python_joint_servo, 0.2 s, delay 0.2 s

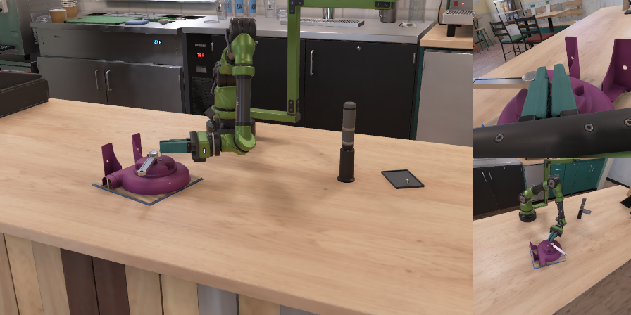R joints -36 51 -5 112 -122 104 -50, 436 11 102, 54 -84 1, -84 -54 0, 8. Camera 1647 825 614, -84 -41 -36, -43 90 -2
arm.servo_j([-0.630, 0.892, -0.093, 1.962, -2.124, 1.824, -0.868])
arm.gripper.move(0.008)

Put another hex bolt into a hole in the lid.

arm.servo_j([-0.629, 0.898, -0.092, 1.958, -2.124, 1.821, -0.867])
arm.gripper.move(0.006)
